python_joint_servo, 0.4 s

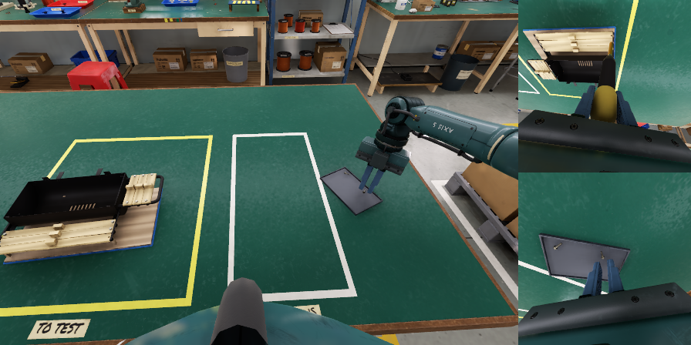R joints 74 40 -87 56 -83 85 53, 536 -315 34, -20 17 -96, -63 -78 -1, 12. L joints 78 98 -72 100 96 -70 -9, 419 531 231, 44 -8 -90, 18 98 0, 35. Torso joints 360. Base. Camera 111 -4 530, 70 -4 -71, -6 -100 0
right.servo_j([1.288, 0.697, -1.524, 0.971, -1.456, 1.487, 0.928])
right.gripper.move(0.012)
left.servo_j([1.356, 1.707, -1.252, 1.739, 1.681, -1.216, -0.151])
left.gripper.move(0.035)
torso.move(0.360)
base.move(0.000, 0.000, 0.000)

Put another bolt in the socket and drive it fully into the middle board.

left.servo_j([1.350, 1.712, -1.258, 1.746, 1.681, -1.205, -0.150])
left.gripper.move(0.000)
